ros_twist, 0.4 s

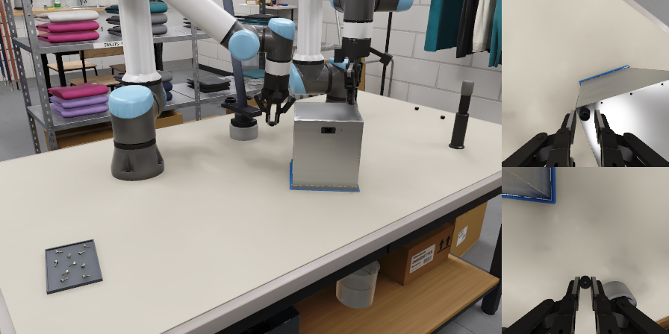R 163 -4 111, -17 3 -99, -58 -81 7, 16. L 403 81 221, 0 0 -100, 50 -87 0, 27. Camera 1220 -866 521, -74 54 -39, 59 81 0

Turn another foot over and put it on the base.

right_twist: {linear: {x: 0.055, y: -0.049, z: 0.135}, angular: {x: 0.07, y: 0.57, z: -0.37}}
right_gripper: {position: 0.010}
left_twist: {linear: {x: -0.003, y: -0.007, z: 0.065}, angular: {x: -0.02, y: -0.03, z: 0.00}}
left_gripper: {position: 0.028}
